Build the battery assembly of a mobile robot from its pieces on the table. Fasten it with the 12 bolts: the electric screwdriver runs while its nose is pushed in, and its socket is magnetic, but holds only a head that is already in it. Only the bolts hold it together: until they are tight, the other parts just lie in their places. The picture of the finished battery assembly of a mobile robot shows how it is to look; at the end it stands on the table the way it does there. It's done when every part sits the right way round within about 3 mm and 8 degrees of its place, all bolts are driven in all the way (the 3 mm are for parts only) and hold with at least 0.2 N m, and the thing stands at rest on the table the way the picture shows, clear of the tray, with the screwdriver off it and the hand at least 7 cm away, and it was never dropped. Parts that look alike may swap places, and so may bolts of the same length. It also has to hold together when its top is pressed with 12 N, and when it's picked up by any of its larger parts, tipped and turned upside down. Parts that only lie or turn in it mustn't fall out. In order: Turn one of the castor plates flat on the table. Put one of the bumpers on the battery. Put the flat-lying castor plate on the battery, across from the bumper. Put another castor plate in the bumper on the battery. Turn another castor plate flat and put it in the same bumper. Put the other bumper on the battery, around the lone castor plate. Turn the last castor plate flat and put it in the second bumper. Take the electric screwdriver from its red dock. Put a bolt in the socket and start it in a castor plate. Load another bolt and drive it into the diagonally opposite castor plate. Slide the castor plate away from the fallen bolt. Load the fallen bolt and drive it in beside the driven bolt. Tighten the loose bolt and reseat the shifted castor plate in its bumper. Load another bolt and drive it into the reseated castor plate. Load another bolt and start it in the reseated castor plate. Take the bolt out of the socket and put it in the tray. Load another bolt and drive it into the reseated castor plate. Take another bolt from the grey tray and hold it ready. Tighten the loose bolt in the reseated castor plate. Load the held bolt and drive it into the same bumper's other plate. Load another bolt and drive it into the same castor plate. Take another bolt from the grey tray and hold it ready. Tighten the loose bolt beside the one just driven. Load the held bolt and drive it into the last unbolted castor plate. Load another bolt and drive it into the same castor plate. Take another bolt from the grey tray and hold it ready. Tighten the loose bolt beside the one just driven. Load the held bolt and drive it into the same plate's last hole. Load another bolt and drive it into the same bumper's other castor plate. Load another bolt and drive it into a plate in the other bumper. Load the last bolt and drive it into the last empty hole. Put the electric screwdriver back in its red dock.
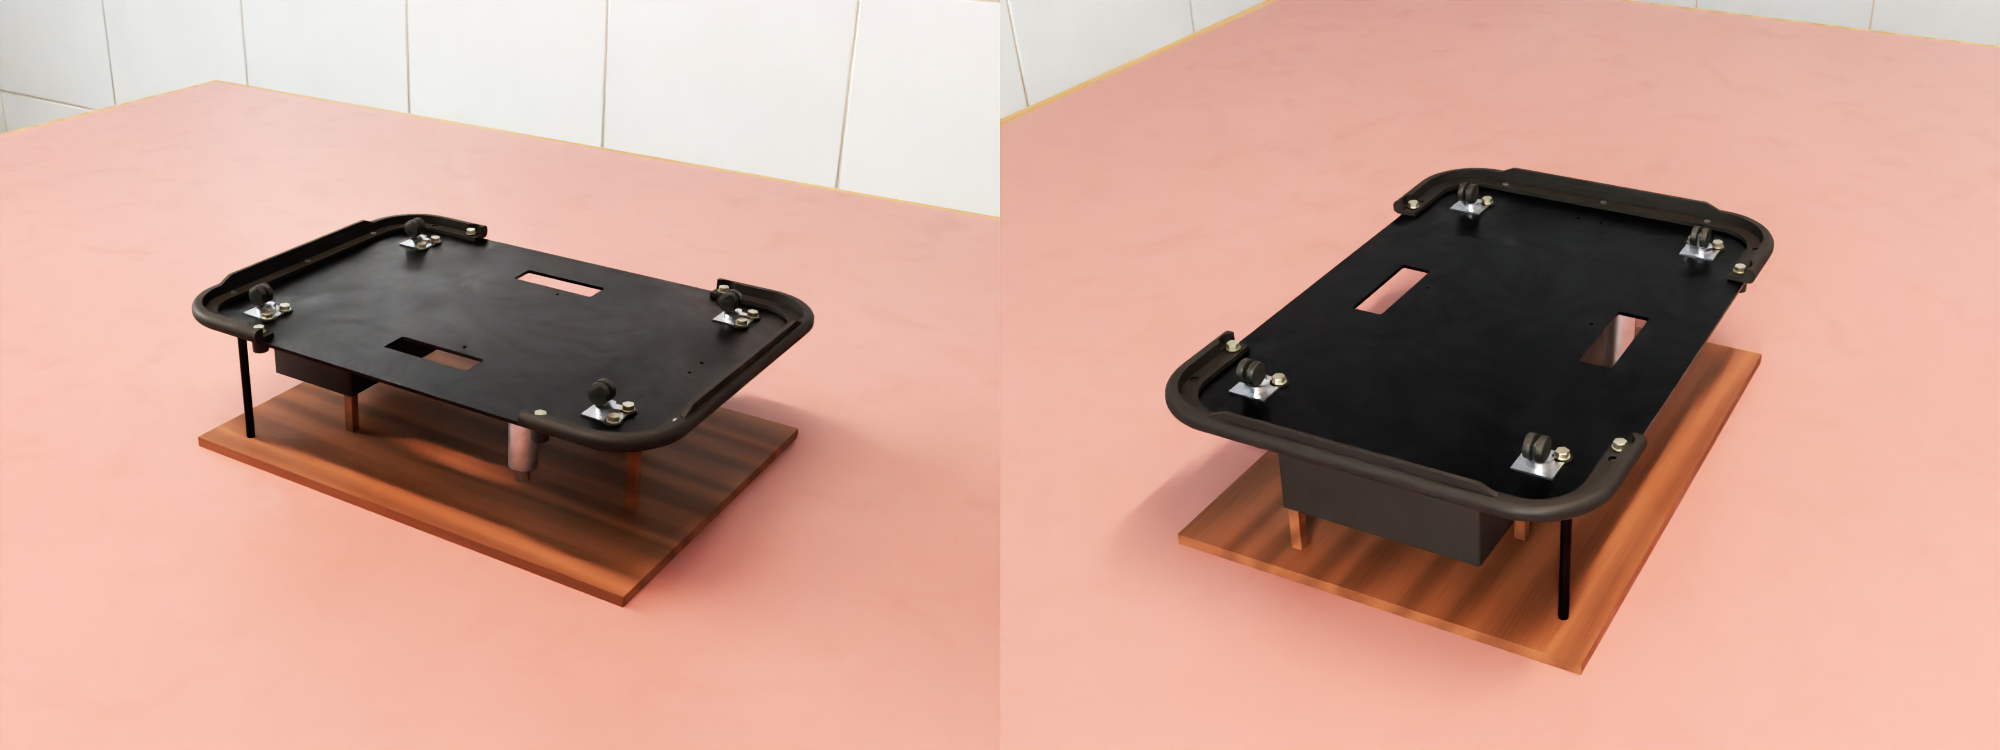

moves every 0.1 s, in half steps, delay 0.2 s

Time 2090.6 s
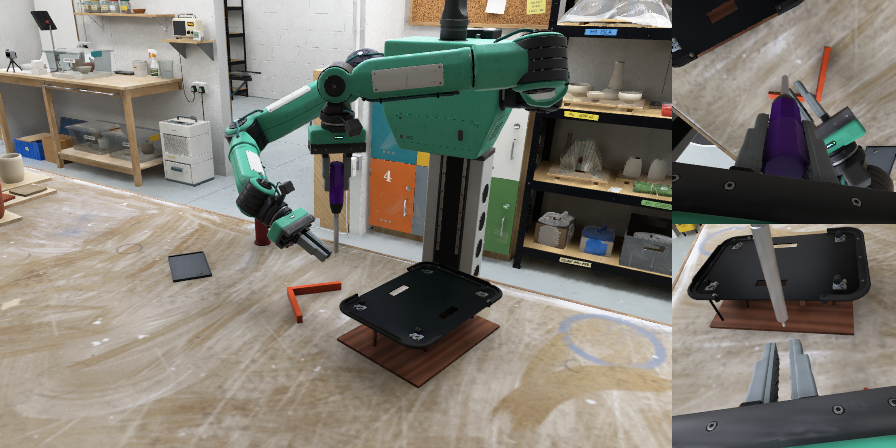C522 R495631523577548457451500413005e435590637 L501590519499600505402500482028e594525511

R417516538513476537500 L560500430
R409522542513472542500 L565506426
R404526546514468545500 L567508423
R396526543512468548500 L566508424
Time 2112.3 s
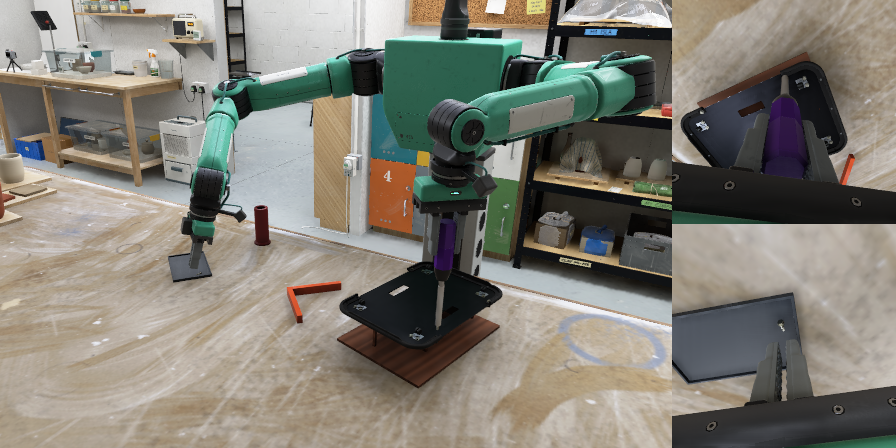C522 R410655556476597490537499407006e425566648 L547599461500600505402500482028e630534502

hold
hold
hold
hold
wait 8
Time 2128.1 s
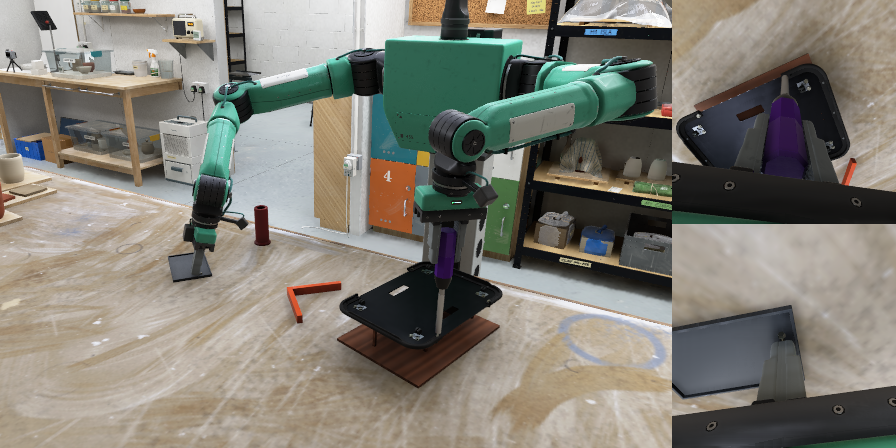C522 R411660556476596490536499407000e425568647 L547603462499600504402500482028e630536502

hold
hold
hold
hold
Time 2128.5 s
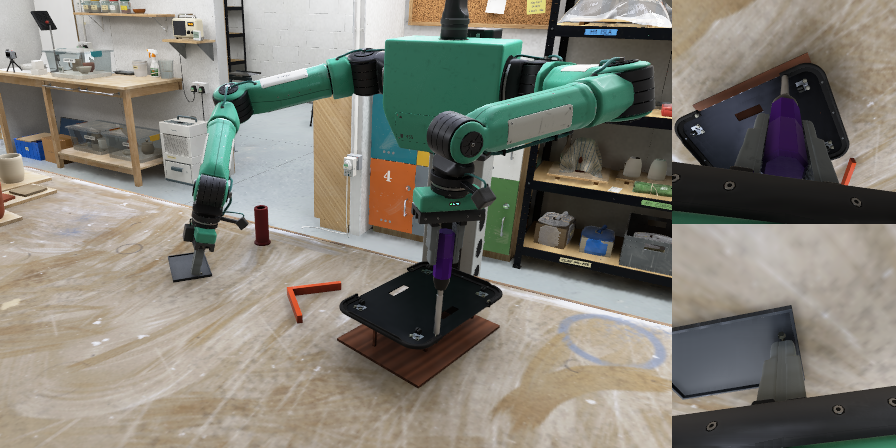C522 R411660556476596490536499407000e425568647 L547603462499600505402500482028e630536502

hold
hold
hold
hold
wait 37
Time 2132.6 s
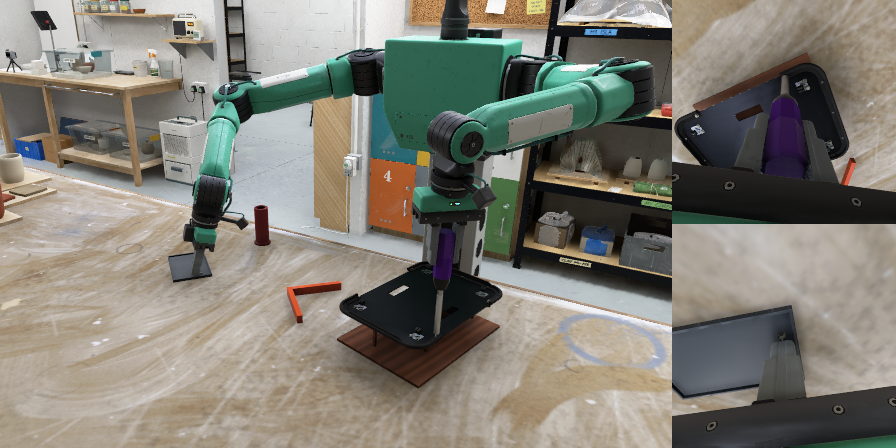C522 R411660556476596490536499407000e425568647 L547603462499600505402500482028e630536502

hold
hold
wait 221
R500498503 L502498501
R500494503 L503500502
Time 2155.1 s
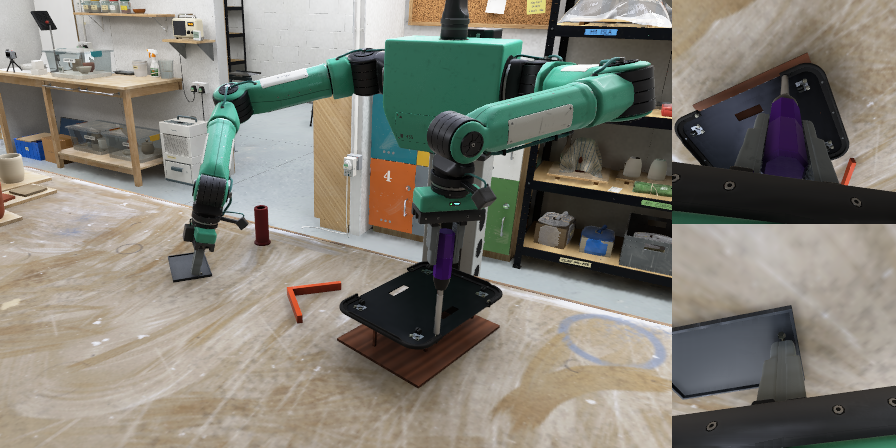C522 R411660556476596490536499407000e425568647 L547603462499600505402500482028e630536502

R502492501 L503504502
R502488501500500500511 L503506502
R502490501 L502506501
L500506500
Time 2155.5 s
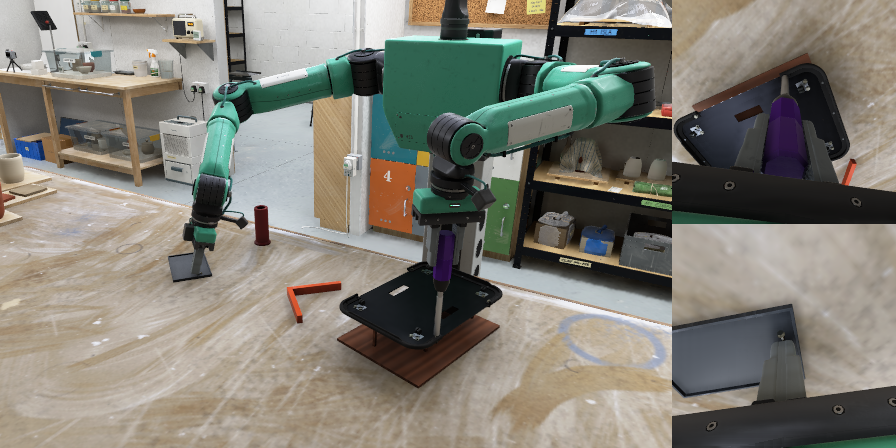C522 R411659556476597490536499407001e425568647 L547604462499600505402500482028e630536502

L500508500
L504508501
R504498501 L506506502
R509500502500498500500 L505504504
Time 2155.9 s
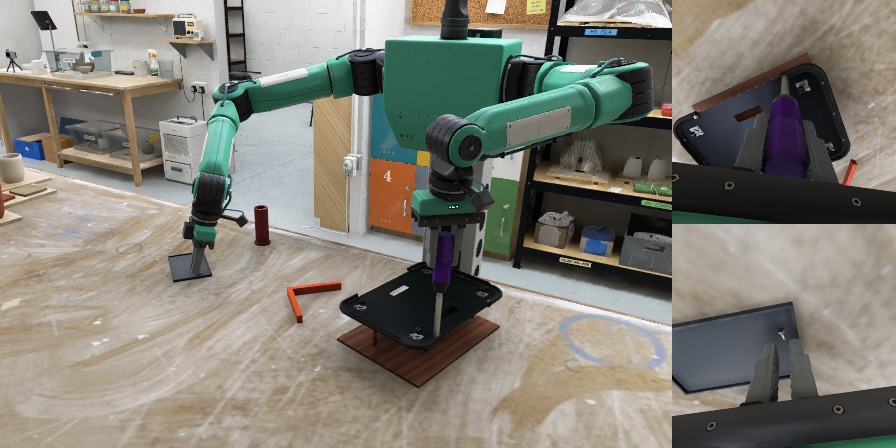C522 R411658556476597490536499407011e425568647 L547605462500600505402500482028e629537502

R510500503 L502504504498500499500
R512500504502498501500 L500506500
L503506500
L506506499
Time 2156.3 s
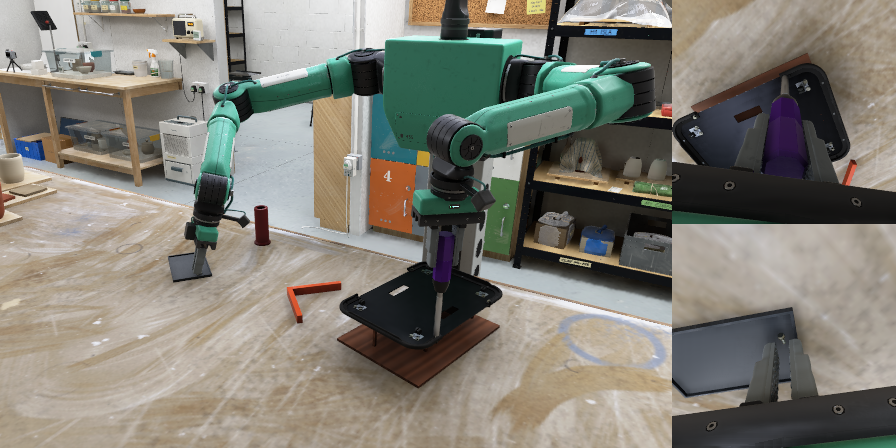C522 R413659556476597490536499407011e425568648 L547605462499600504402500482028e630537502

R503498500 L507506500
L505506504
L503506502
L502506501
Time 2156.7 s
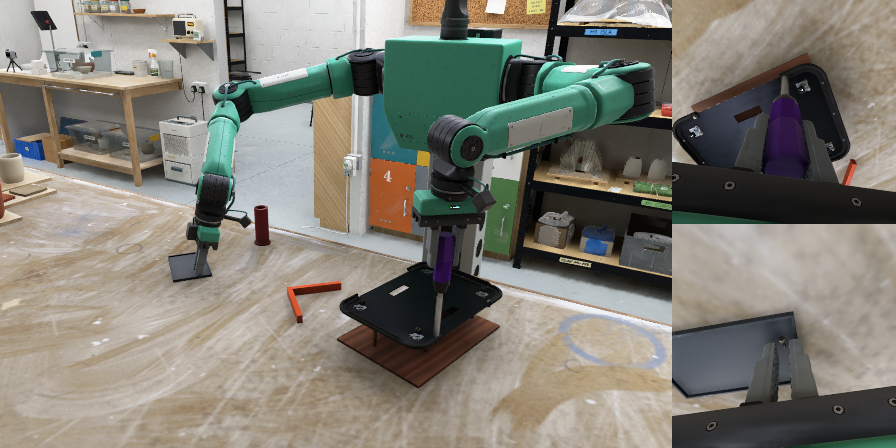C522 R413659557476597490537500407011e425568647 L547605462499600504402499482028e630537502

hold
hold
hold
hold
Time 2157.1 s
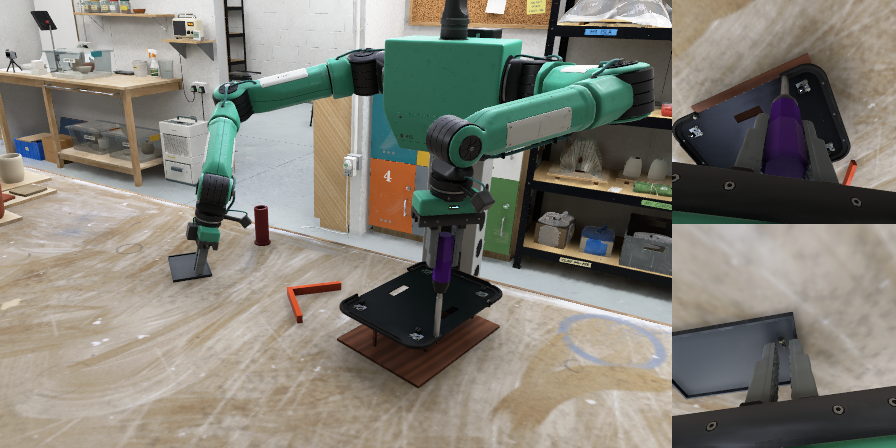C522 R413659556476597490537500407011e425568647 L547605462499600504402500482028e630537502

hold
hold
hold
hold
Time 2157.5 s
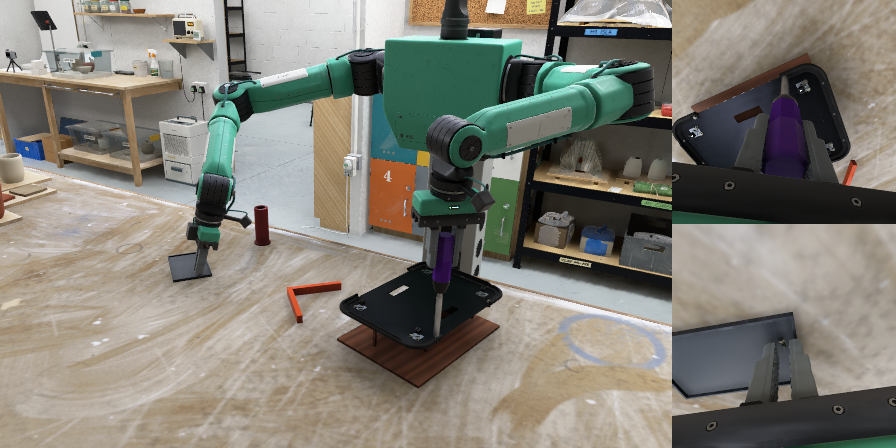C522 R413659557476597490537500407011e425568647 L547605462499600504402500482028e630537502

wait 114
R500498500 L503506500
R500500500
R500502500
R499502502
R499500504 L503506502
R498498506
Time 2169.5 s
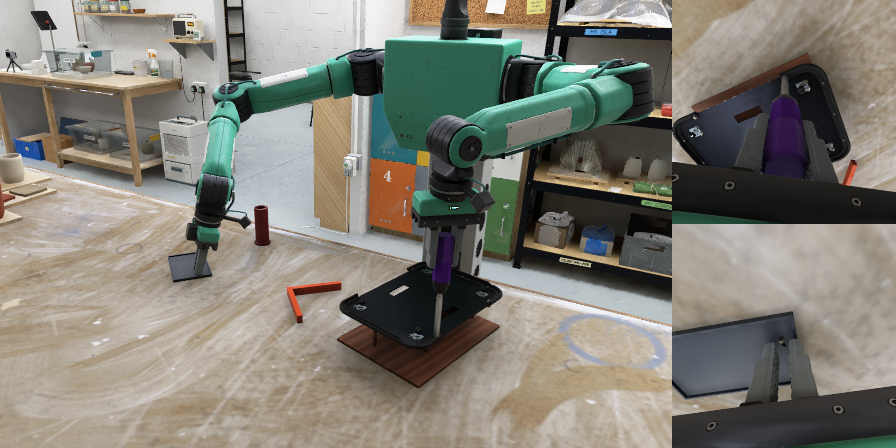C522 R413659556476597490537500407011e425568647 L547605462499600504402500482028e629537502

R497498508 L503508502
R497496508 L503508500
R498498506
R499500504 L503506502
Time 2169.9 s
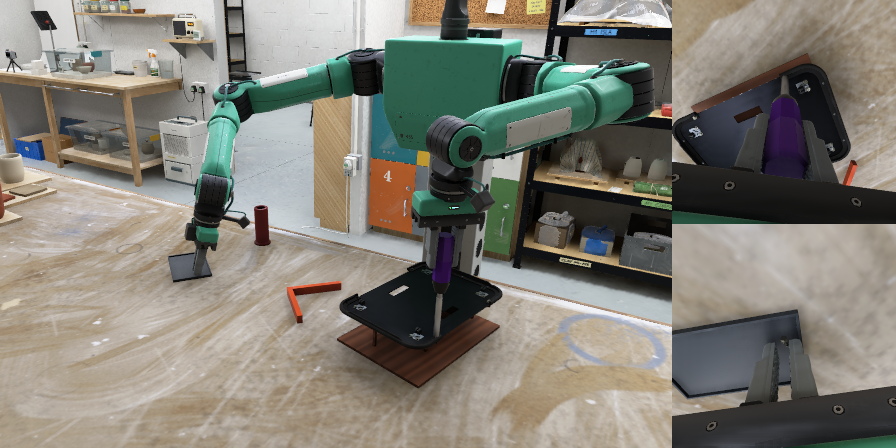C522 R412659557476597490537500407011e425568648 L547605462499600504402500482028e630537502

R501502506
R501502506 L503506502
R500502507 L502506501
R497500510
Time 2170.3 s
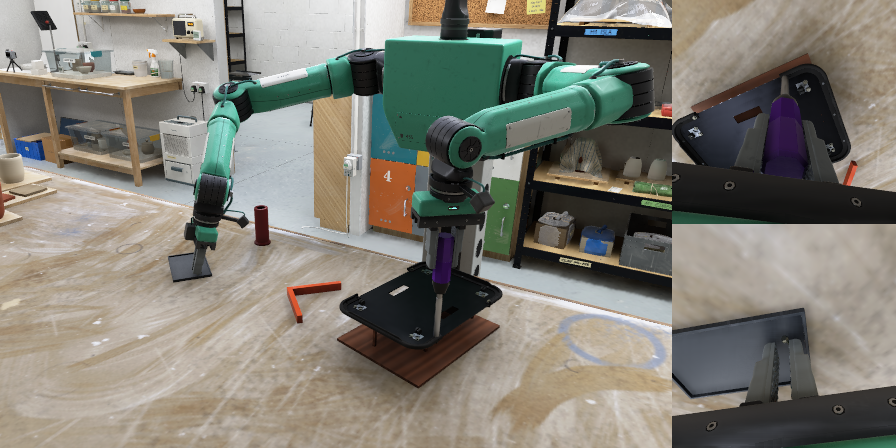C522 R411660558476597490537500407011e425568649 L547605462499600504402500482028e630537502

R499498512
R499496512
R501492506500498500500 L503508502
R503486500500494500503
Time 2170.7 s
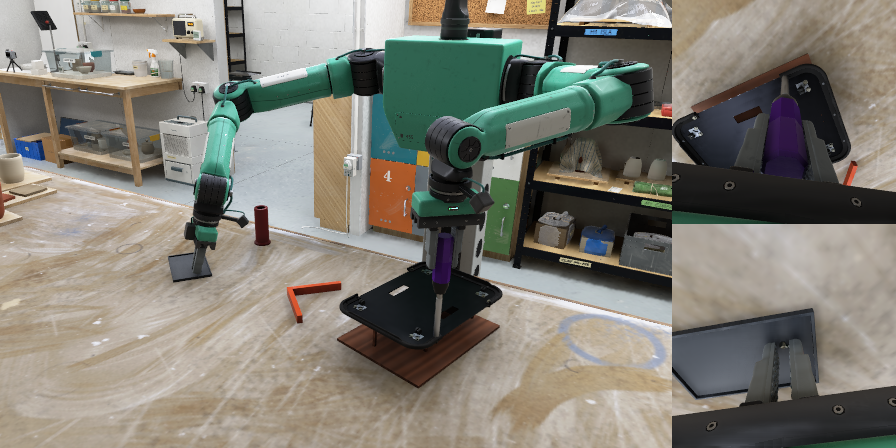C522 R411660560476597490537500407011e425568651 L547605462500600504402500482028e629537502

R502480494500480500500
R499478492500464500496 L504508501
R496480492500460500500
R496482492500466500500 L502508501
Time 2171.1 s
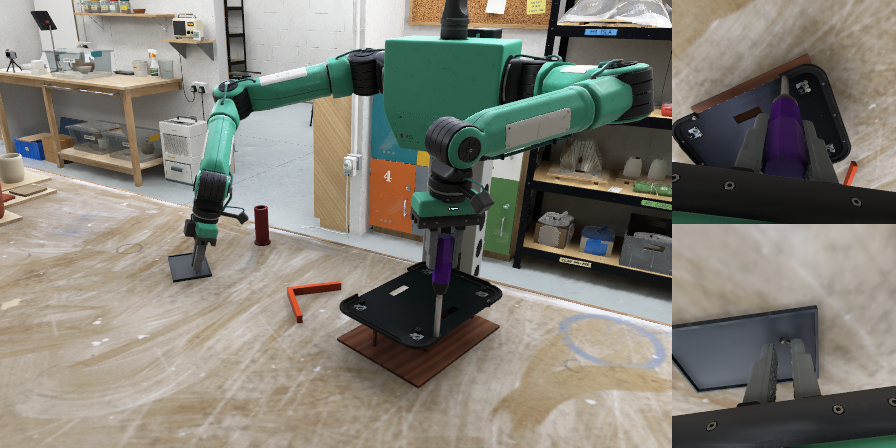C522 R411658561477597489543500410014e424567652 L547606462499600504402500482028e629537502

R499488494500480500500
hold
hold
R502498501500500500503
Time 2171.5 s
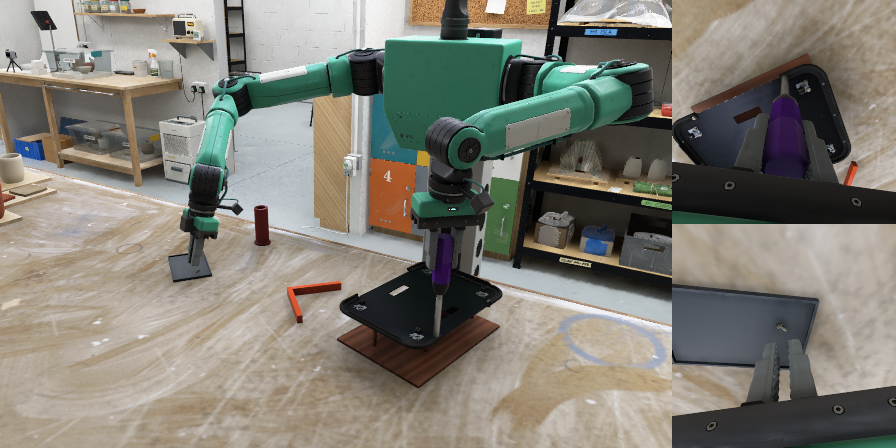C522 R410655559480597484563500423010e424565654 L547606462500600504402500482028e629537502

R502498501500500500503
R502498501500500500497
hold
hold
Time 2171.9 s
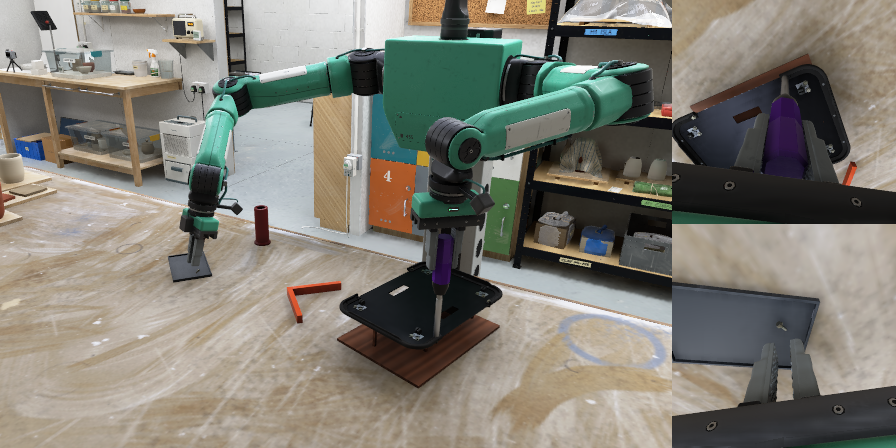C522 R410655559480597484564500423013e424565654 L547606462499600504402500481028e629537502

hold
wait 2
R503498500500500500503
R503498500500500500503
R503498500500500500497
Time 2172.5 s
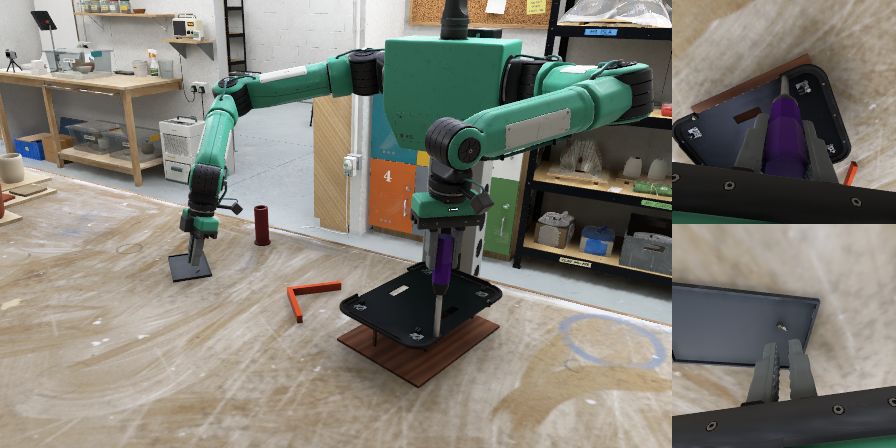C522 R410655559480597484564500423010e424565654 L547606462500600504402500482028e629537502

R502498501
hold
hold
hold
hold
